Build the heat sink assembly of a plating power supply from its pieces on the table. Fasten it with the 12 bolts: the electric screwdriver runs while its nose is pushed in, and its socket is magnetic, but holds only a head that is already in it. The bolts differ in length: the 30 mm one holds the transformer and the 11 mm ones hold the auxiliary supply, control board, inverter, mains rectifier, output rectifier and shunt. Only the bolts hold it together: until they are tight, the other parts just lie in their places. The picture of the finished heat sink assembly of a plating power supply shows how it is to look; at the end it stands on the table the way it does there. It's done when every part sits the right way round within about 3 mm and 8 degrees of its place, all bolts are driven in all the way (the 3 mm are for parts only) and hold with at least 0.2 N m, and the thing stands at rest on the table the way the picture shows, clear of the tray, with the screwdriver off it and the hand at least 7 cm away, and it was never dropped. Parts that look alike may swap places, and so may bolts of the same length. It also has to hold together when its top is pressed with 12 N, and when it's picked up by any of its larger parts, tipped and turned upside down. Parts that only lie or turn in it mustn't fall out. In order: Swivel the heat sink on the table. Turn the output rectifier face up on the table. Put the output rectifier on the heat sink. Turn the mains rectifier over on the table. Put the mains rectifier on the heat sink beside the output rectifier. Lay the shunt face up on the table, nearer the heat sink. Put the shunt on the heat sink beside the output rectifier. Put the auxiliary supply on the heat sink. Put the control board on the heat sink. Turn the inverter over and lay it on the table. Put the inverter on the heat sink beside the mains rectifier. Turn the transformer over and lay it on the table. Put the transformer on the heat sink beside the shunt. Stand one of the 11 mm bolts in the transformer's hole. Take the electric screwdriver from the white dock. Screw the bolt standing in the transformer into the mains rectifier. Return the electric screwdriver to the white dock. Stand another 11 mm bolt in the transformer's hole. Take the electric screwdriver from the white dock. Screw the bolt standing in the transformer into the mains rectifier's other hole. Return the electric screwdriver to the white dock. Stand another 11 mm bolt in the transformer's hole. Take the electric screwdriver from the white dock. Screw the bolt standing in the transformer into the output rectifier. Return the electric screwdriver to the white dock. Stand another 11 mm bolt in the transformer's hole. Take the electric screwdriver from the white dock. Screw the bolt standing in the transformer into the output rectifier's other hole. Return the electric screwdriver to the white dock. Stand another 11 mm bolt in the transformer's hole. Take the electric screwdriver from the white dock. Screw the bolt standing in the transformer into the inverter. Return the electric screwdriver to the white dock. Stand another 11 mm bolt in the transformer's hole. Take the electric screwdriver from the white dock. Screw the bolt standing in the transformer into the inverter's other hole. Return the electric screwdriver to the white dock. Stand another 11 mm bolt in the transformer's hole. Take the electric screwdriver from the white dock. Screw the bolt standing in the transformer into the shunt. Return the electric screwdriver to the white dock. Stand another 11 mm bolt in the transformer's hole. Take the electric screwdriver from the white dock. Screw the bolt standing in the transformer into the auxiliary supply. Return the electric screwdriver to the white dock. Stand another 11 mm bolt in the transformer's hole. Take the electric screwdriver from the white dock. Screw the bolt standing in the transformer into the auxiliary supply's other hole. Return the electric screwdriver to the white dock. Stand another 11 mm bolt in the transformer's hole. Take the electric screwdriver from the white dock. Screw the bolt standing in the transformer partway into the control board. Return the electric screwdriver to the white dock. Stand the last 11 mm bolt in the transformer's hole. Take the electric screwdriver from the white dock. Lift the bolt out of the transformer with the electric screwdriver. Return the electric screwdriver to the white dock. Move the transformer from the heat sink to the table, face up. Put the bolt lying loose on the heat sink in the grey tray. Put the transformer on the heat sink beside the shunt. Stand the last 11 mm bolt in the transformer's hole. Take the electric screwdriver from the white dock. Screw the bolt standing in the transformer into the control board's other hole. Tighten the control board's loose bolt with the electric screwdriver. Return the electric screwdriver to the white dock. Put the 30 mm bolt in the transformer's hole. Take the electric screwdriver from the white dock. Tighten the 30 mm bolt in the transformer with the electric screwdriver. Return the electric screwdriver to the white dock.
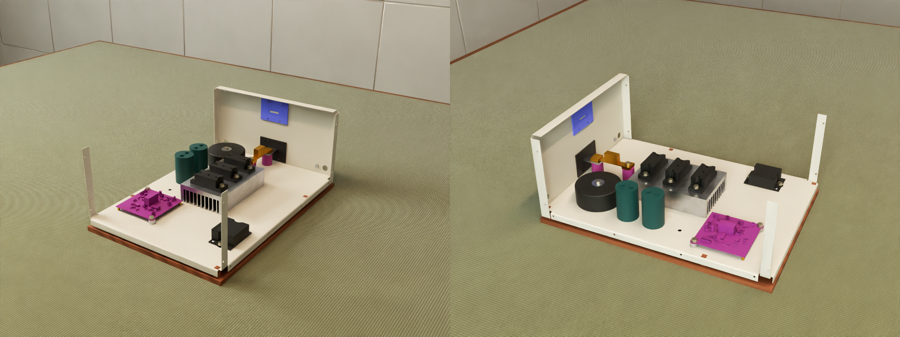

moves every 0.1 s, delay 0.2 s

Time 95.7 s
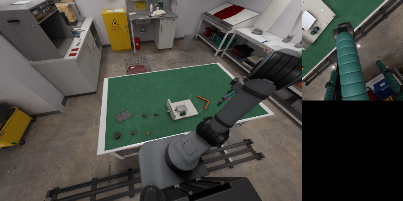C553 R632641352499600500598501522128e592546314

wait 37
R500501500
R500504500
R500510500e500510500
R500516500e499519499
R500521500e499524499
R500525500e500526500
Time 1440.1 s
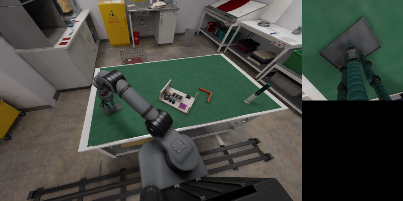C553 R418687373500600499580501560034e458583343

R503500500
R504500501
R505500500
R505500500
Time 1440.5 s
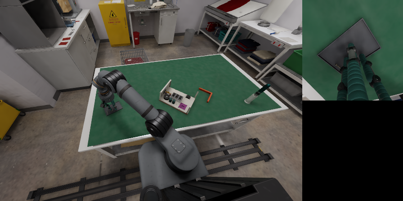C553 R419687373500600499580500560034e459582343

R504500500
R504500501
R504500501
R505500500
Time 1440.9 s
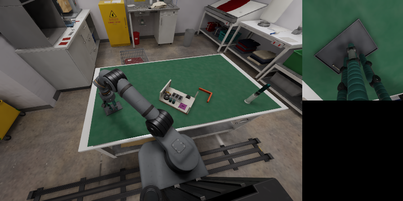C553 R421687373500600499580500560034e460581344

R505500500
R505500500
R505500500
R503498500
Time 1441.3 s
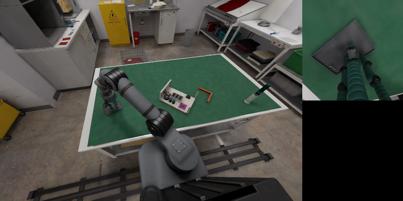C553 R423687374500600499580500560034e461580344

R501496499
R498495497
R496494496
R494494496
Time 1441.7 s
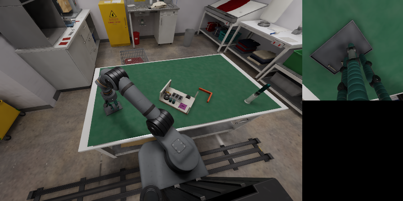C553 R424686373500600499580501560034e462579344

R495495497
hold
hold
hold
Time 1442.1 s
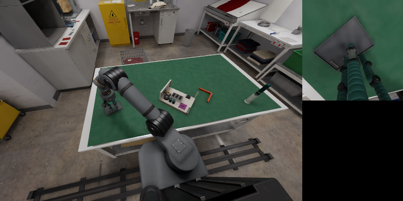C553 R422684372500600499580500560034e461578342

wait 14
R500500500500500500480
R500501500500502500500
R500503500500504500500
R499504499500506500500
R499504499500507500500
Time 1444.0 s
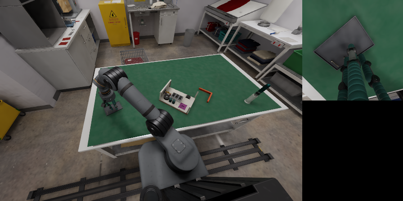C553 R422684372500600499581500559025e461578342

R499505499500507500500
R500505499500505500500
R500505500500503500500
R500504500500502500500
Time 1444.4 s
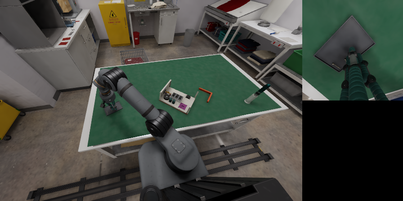C553 R422686372500600499586500551014e460579342

R499503500
R500502500
R500502500
R500502500
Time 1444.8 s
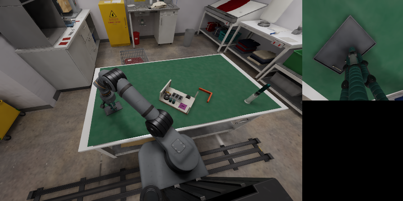C553 R422688371500600499588500548014e460580343

R500502500
R500503500
R500503500
R500500500
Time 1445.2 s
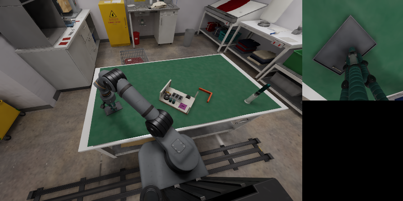C553 R422689371500600499588500548014e460580343

hold
hold
hold
hold
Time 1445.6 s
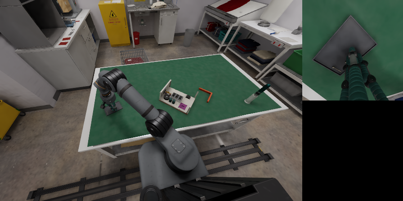C553 R422689371500600499588500548014e459580343

hold
hold
hold
R500500500500500500493
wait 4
R500500500500500500497
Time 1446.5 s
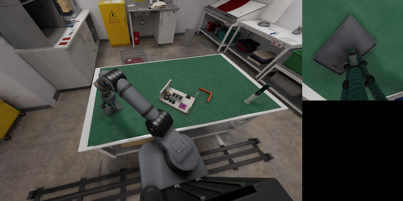C553 R422689371500600499588500548009e460580343

hold
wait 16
R500499500
R500498500
R501494500500501500500
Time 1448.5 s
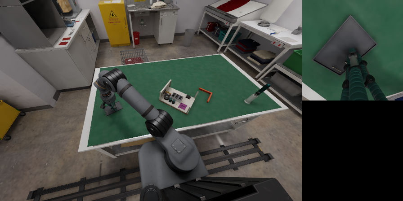C553 R422689371500600499588500548009e460580343

R502488501500502500500
R505479502500506500500
R508471503500510500500
R511464505500514500500
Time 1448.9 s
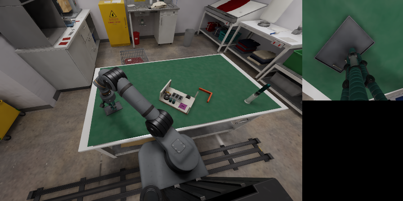C553 R422685372500600499589500546009e460578342

R514460506500518500500
R516457506500520499500
R516457506499520499500
R514462505499517499500
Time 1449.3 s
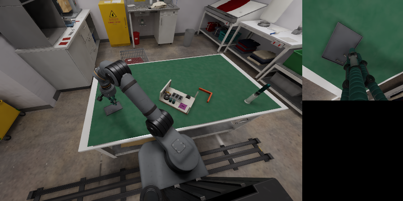C553 R428668374499600500597501523009e467569341

R512468505500515499500
R508477503500511499500
R505486502500507500500
R502494501
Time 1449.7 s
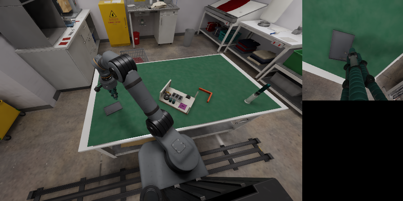C553 R433652376499600500600501499009e474561338

R501499500499501499500
R500500500
hold
hold
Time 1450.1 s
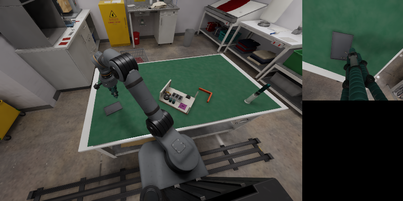C553 R434650376500600499600500494009e475559338

B500497500
B500490500
B500480500
B499470500
B499461500
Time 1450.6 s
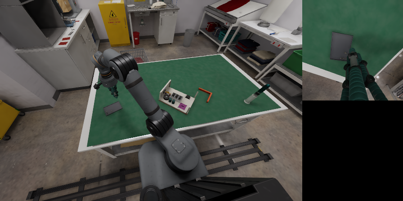C553 R435650376500600499600500494009e476560338

B499454500
B499447500
B499441500
B498437501
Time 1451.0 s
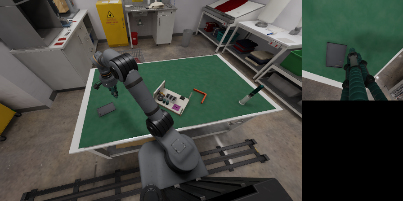C553 R434650376500600499600500494009e475560338

B499434501
B499432500
B498432500
B498434500
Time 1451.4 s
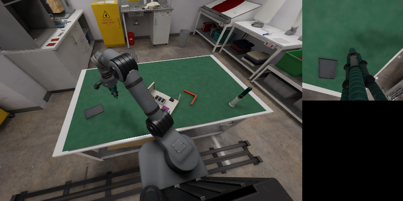C553 R434650377500600499600500494009e475560339

B499438500
B499442500
B498448500
B499454501
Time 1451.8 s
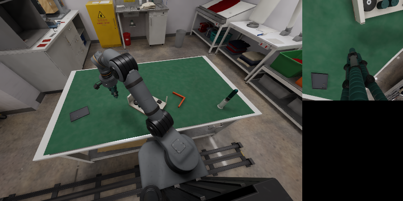C553 R434650377500600499600500494009e475560338

B500462501
B499471500
B499481500
B500490500
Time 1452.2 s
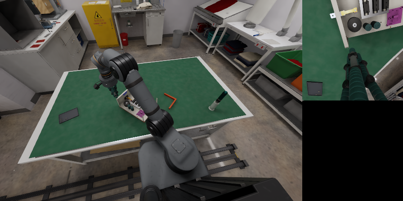C553 R434650377500600499600500494009e476560339

hold
hold
hold
R500500500
